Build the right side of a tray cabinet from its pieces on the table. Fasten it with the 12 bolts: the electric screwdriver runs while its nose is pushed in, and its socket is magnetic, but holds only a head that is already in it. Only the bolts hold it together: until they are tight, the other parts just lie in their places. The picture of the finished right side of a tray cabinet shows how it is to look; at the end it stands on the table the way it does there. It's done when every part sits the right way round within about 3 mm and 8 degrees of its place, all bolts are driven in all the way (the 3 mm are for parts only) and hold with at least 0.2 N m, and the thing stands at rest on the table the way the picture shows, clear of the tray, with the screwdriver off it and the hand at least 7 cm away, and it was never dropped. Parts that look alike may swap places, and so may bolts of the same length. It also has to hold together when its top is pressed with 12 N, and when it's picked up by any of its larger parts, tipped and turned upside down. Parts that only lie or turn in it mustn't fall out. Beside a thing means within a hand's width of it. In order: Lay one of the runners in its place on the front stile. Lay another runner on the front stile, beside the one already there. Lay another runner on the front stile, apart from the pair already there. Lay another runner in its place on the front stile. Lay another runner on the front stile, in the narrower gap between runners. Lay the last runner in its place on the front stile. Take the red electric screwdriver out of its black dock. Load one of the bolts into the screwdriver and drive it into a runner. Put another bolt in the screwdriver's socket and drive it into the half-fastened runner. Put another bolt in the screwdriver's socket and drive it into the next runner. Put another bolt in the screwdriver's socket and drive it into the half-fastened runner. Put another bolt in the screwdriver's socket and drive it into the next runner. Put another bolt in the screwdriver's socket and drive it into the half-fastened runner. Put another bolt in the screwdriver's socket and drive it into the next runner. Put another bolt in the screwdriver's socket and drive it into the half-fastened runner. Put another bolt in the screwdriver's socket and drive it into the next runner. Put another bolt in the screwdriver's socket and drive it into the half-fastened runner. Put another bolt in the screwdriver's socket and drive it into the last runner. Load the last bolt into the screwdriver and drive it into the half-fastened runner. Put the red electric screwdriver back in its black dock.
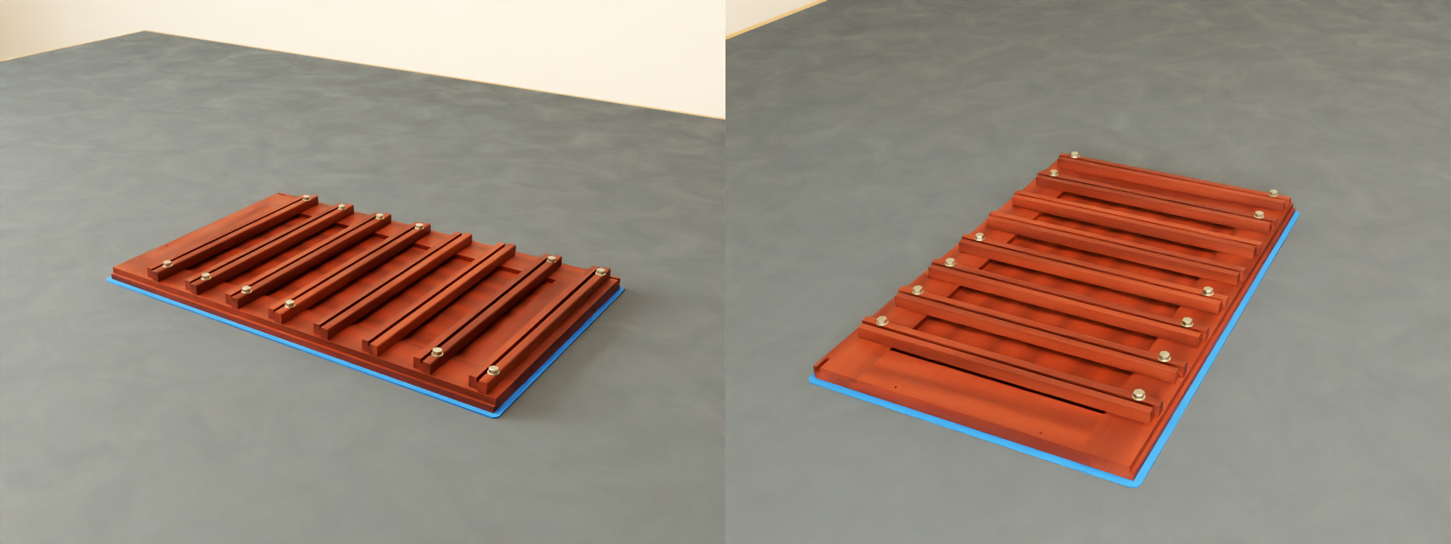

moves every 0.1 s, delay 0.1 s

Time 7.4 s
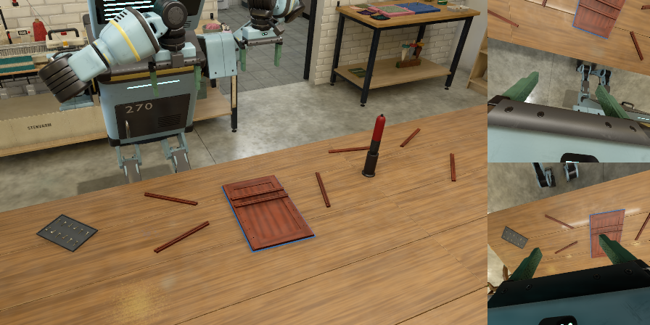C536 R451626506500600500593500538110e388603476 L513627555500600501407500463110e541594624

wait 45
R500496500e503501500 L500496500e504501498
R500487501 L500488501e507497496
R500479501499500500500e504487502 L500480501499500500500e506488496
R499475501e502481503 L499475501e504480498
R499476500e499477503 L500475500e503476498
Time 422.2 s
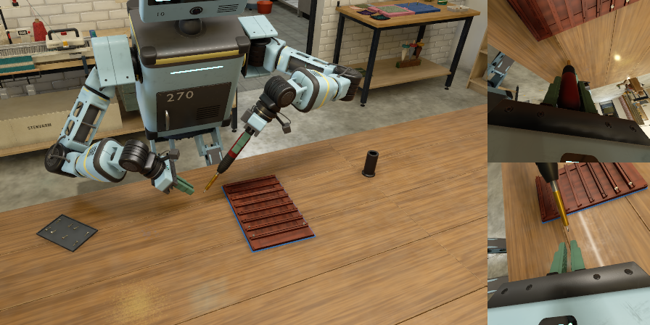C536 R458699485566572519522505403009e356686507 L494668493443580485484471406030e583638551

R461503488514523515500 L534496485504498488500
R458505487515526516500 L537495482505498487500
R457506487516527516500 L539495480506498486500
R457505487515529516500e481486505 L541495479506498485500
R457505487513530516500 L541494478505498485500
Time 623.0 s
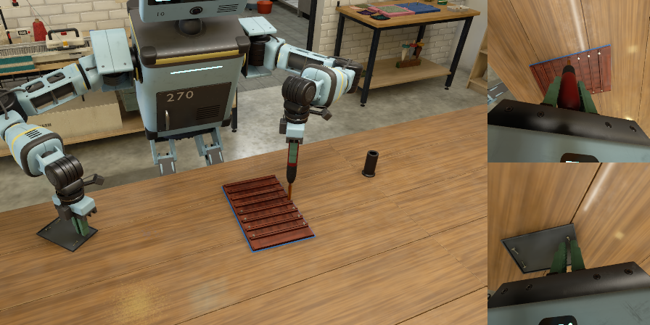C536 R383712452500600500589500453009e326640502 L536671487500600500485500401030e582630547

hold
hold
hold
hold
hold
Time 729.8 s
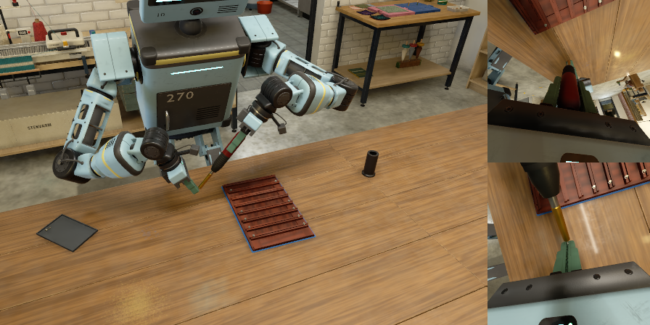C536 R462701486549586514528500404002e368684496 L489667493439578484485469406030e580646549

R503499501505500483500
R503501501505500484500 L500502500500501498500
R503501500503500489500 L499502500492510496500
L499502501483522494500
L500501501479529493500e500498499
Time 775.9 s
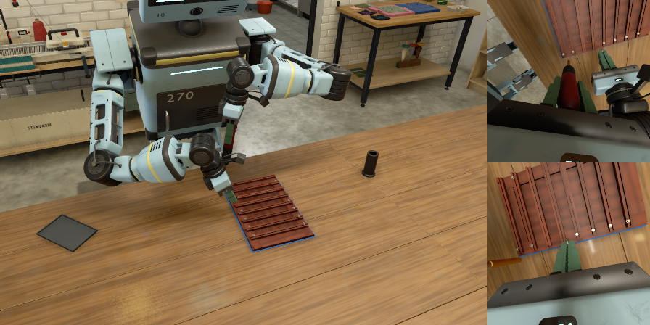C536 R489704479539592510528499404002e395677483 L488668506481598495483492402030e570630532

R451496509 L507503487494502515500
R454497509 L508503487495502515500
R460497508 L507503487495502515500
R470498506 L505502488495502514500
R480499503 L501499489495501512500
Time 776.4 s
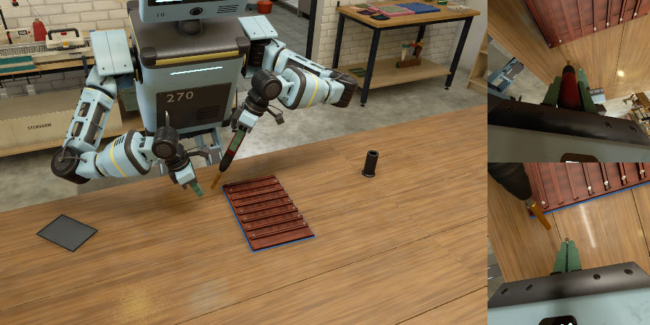C536 R464702484539592511528499404002e371677488 L492670498454588488483478404030e579642546

R489500501 L497498490496501509500
L495497492498501506500
L493496495499500504500
R500500500 L493496498499500502500
L495497499
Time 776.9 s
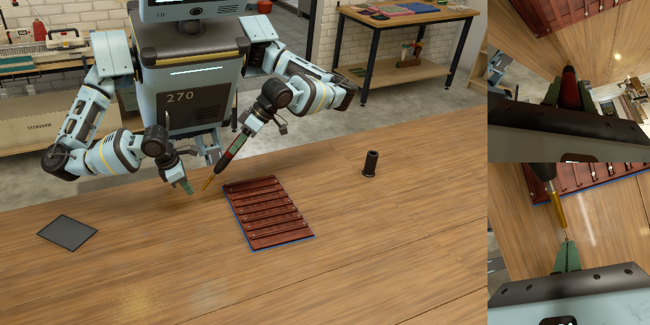C536 R458701485538592511528500404002e365675489 L490669494441579484485470406030e580647549

hold
hold
hold
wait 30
R502502501
R505504502
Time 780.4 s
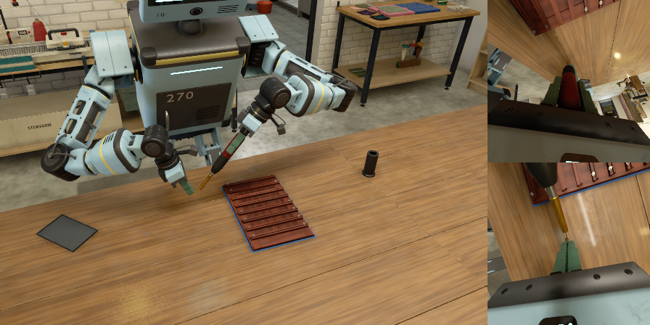C536 R458701485538592511528500404002e365675489 L489668493440579484485469406030e580647549

R507505502
R507504502
R506500502
R505497501
R502496500
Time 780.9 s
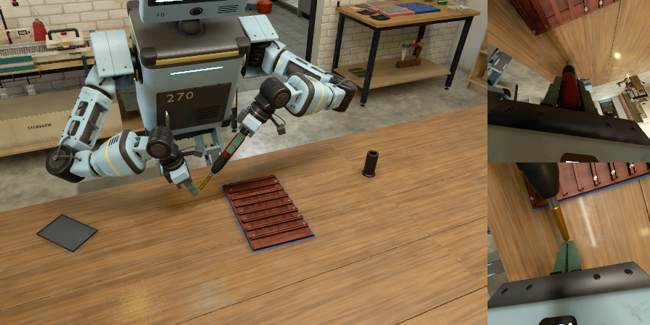C536 R462703486538592511528500404002e368677489 L489668493440579484485469406030e580647549

R500496500
R499496500501500496500
R500497500503499490500
R501498500505499485500
R501499501505500483500
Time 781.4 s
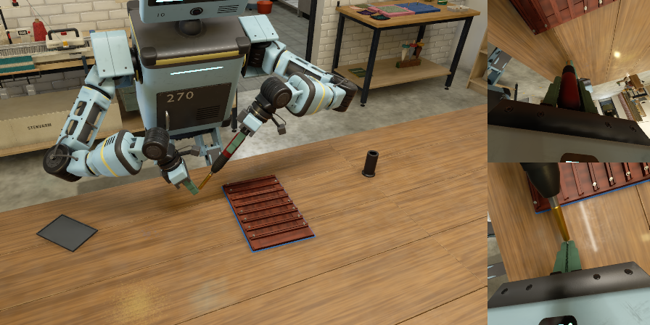C536 R462702486546587514529500404002e365677490 L489668493439578484485469406030e580647549

R502499501505500483500
R504500502505500483500
R504501501504501487500 L500502500495507497500
L499502500486519495500
R501499500500500498500 L499502500479528494500
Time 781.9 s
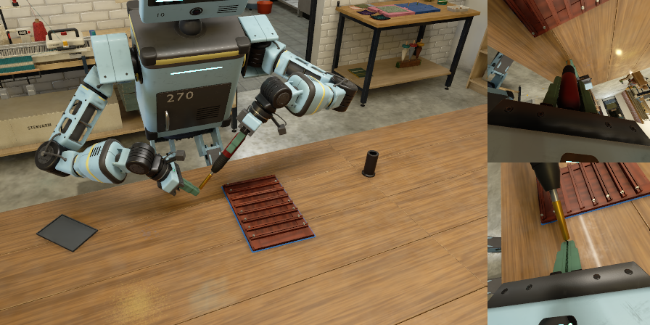C536 R463703487568571520528500404002e355680500 L489668493440578484477464410030e580647549

L499501500477531493500
L498501500489515496500
R501498501 L498501500511486503500
L499501500525467508500e501497499
L499501501530460509500
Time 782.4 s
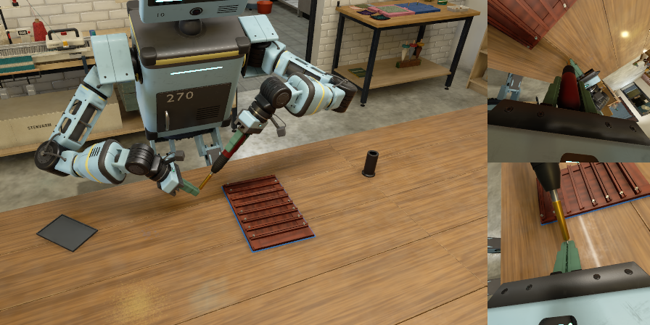C536 R463703486568571519528500404001e354680500 L489668493440578484465456417030e579648549

L499501501531459510500
L499501500531459510500
L498501500519475506500
L498501500497504499500
R501499501 L498501500482524494500
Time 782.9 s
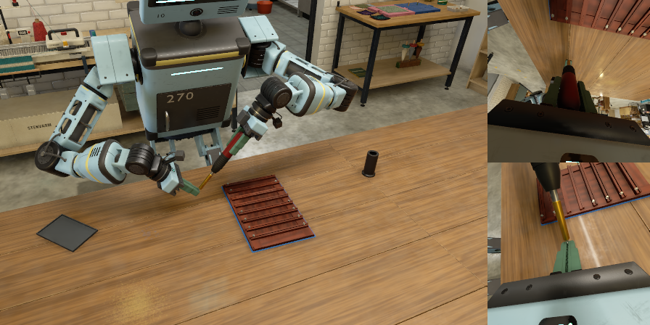C536 R463703486568571519528499404002e354680500 L489668493440578483523497403030e580647549

L499501500478530493500
L499501500483524495500
L499501500492511498500
hold
L498501501499501500500
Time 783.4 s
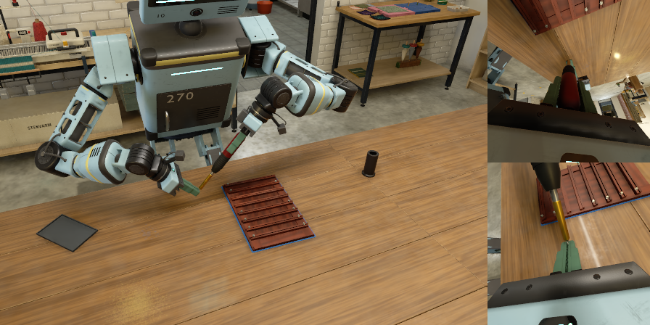C536 R463703487568570519528499404002e354680500 L489668493440578484486470406030e580647549

hold
hold
hold
hold
hold
L499501500
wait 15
L498501500503497501500
R500499500 L498501500507492502500
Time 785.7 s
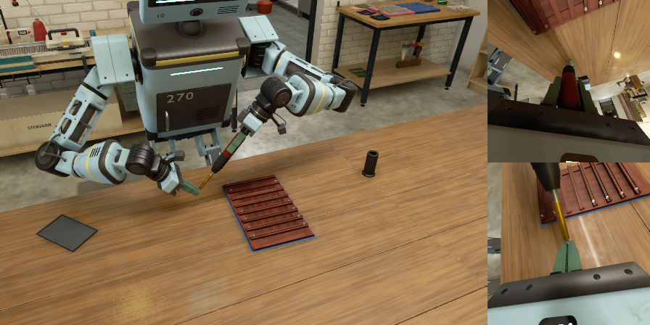C536 R463703487568570519528499404002e354680500 L489668493440578484485469406030e580647549

L498501500509488503500
L499501501510486503500
R501499501 L499501501511485504500e500497500
L499501500512485504500
L499501500513484504500
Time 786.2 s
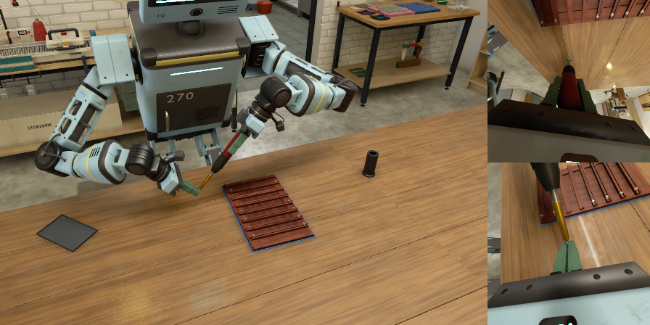C536 R463703486568570519528499404002e354680500 L489668493440578483508485401030e580647549

L499501500513483504500
L499500500502498501500
L499500500485521495500
L499500501473536492500
L500500501470541491500
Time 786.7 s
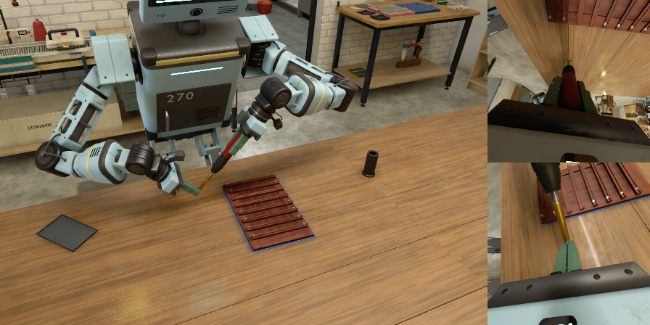C536 R463703487568570519528500404002e354680500 L489668493440578484513490401030e580647549

L500500500470541491500
R500500500 L499500500470541491500e500498499
L499500500483522495500
L500500500505493502500
L500500500519475506500
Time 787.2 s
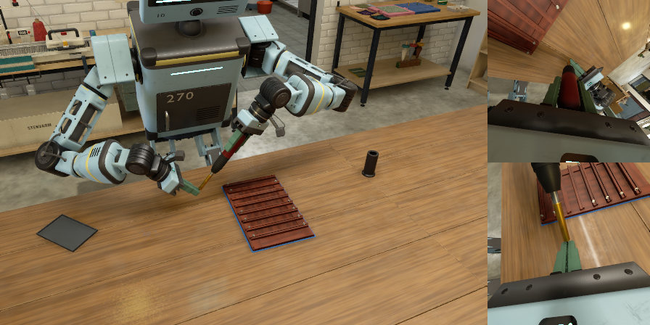C536 R463703486568570519528499404002e354680500 L489668494440579484450448431030e580647549

L500500500523470507500
L500500500517478505500
L500500500507490503500
hold
L499499500500500500500
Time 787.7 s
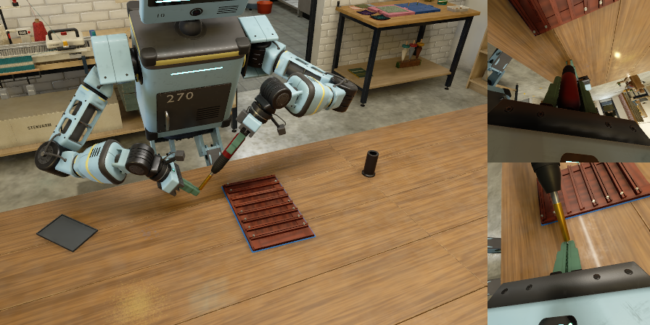C536 R463703487568570520528500404002e354680500 L489668493440578484486469406030e580647549

L499499500
hold
hold
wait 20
R500500500500500500514
R500500500500500500512
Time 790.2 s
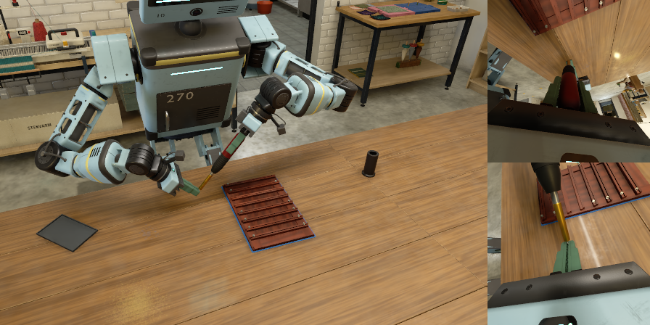C536 R463703487568570520528500404002e354680500 L489668493440578484485469406030e580647549

hold
hold
L501499500
R499499500 L502499501
R497498499 L504499502
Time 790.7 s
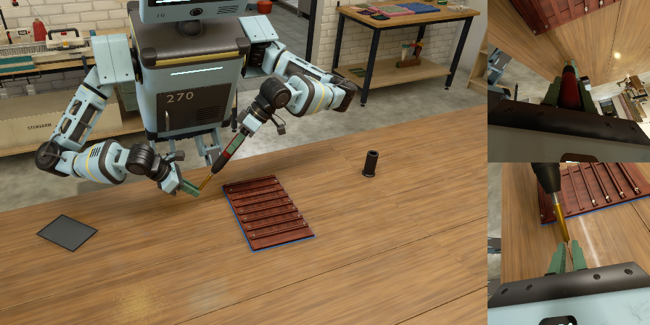C536 R463703487568570520528500404014e354680500 L489668493440578484485470406030e580647549

R494495498 L507498503
R491491498 L510498505501500500500
R487487496 L514498508501499497500
R484483495 L517497511502499494500
R483482496 L520496515503499491500
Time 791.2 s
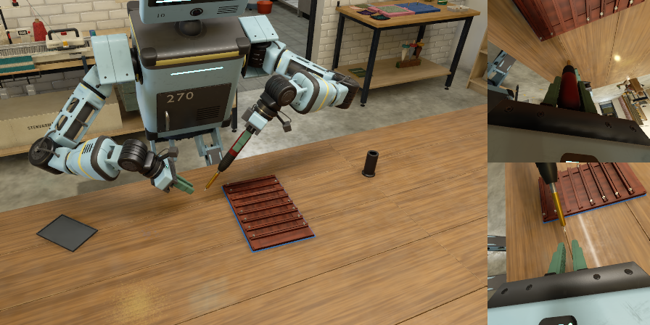C536 R458698485568570519528500404014e351677500 L495668496443581484485471405030e582646552

R484484496 L522495519505499489500
R488488496 L525495522505498487500
R492491497 L525495523505498485500
R496495499 L525495523506498485500e505479505
L525494523506498485500
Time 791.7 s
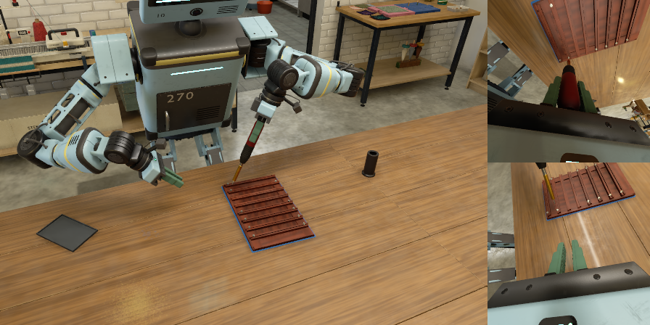C536 R451690483568570519528499404014e344671500 L508666507465593491482484403030e586638556

L526493524505498485500
L525494523505498485500
L522497520505498486500
L518501517504498489500
L513505512503499492500
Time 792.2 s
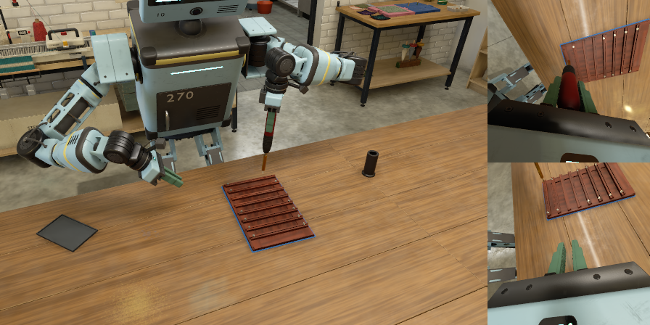C536 R451691483568570520528500404014e344670500 L521664519492600499484497401030e589629559

L508507508502500495500
L504507504
L502506501500499499500
hold
hold
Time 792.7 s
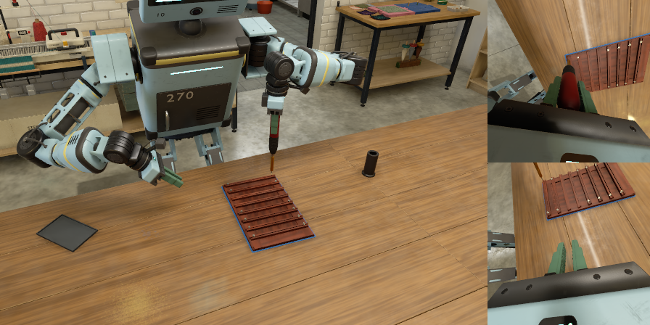C536 R451691483568570520528500404014e344670500 L525667522499600501485501401030e589630561

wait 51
L500500501
L501502501
hold
L500501500
L499501500
